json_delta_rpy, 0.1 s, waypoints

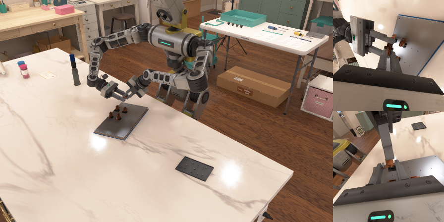R 378 -72 875, -35 87 -35, 93 38 1, 35. L 377 -49 894, 27 -65 -71, -27 66 -70, 11. Base. Camera 1246 1035 1683, -62 -56 -54, -67 74 0

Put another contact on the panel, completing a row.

{"right": {"position": {"x": 0.5, "y": -0.6, "z": -0.6}, "grip": 0.27}, "left": {"position": {"x": 1.3, "y": -1.6, "z": -2.6}, "rotation": {"roll": 0.1, "pitch": 0.4, "yaw": -0.3}}, "base": {"forward": 0.0, "left": -0.1, "turn_left": 0.0}}
